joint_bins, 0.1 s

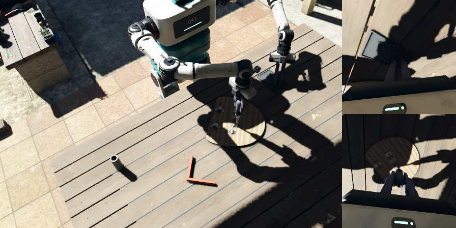R joints 94 5 -95 64 -84 88 -31, 533 -5 179, -1 0 -100, 100 -1 -1, 31. L joints 11 77 -36 104 -94 43 150, 440 354 19, 36 -36 -86, 71 71 0, 13. Torso joints 362. Base. Camera 1113 -584 1287, -54 21 -81, 51 85 -12

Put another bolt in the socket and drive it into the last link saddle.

128 128 128 128 128 128 128 43 134 126 128 130 122 138 135 26 128 128 128 128
